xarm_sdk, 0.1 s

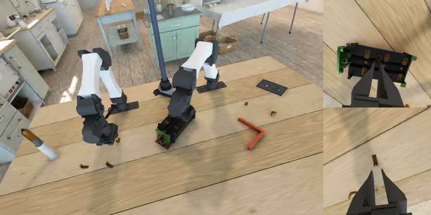R 317 -339 70, 0 2 -100, 25 97 2, 23. L 313 -38 111, -14 -11 -98, -62 78 1, 13. Camera 820 -148 682, -70 9 -70, 23 97 -11
right.set_servo_cartesian([317.4, -338.6, 69.6, 178.8, -0.3, 165.4])
right.set_gripper_position(261)
left.set_servo_cartesian([313.1, -38.4, 111.2, 179.7, -10.1, -141.5])
left.set_gripper_position(152)

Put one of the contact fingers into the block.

right.set_servo_cartesian([319.2, -341.9, 65.5, 179.7, 0.0, 165.6])
left.set_servo_cartesian([313.1, -38.4, 111.5, 179.7, -10.1, -141.5])
left.set_gripper_position(139)
